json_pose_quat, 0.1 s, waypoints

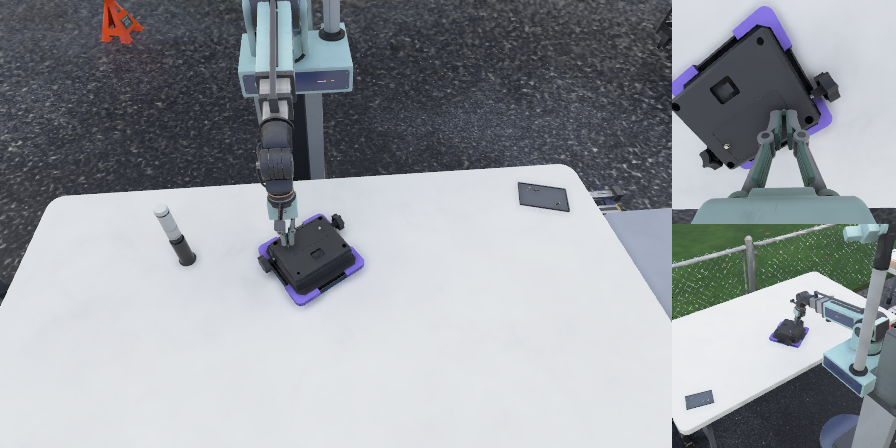R 643 -5 96, 23 1 -97, 0 -100 -1, 6. Base. Camera 1258 71 949, -61 5 -79, 9 100 0
{"arm": {"position": [0.643, -0.005, 0.096], "rotation": [0.004, -0.993, 0.000, -0.114], "gripper": 0.006}, "base": [0.000, 0.000, 0.000]}

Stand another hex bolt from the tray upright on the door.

{"arm": {"position": [0.643, -0.005, 0.094], "rotation": [0.007, -0.994, 0.001, -0.111], "gripper": 0.004}}
